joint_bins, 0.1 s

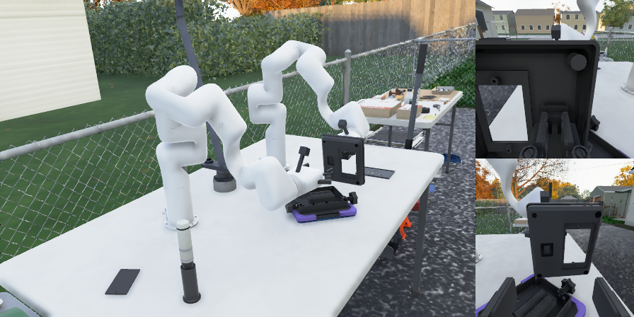R joints -41 24 43 134 86 73 -152, 487 -87 196, 8 100 0, 100 -8 0, 84. L joints 59 24 -59 134 100 96 -145, 480 66 199, 2 -99 -16, -100 -2 -1, 15. Camera 1039 -1213 677, -59 74 -32, 80 60 -7

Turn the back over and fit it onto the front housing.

128 128 128 128 128 128 128 241 123 135 138 123 137 135 126 0
